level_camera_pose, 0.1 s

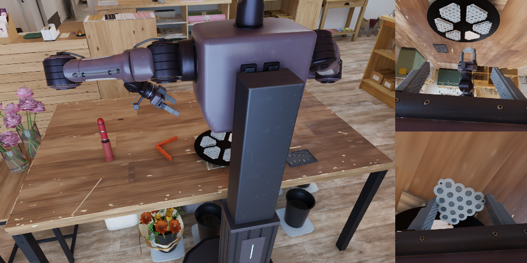R 303 813 1181, 0 100 0, 76 0 -65, 76. L -106 601 1046, 75 64 15, -20 1 98, 100. Base. Camera 1644, -1 58 82, 100 1 0
R576703545500600500576500435076 L473650511575564515480501598100 B500500500

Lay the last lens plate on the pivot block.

R564702542500600500587500450066
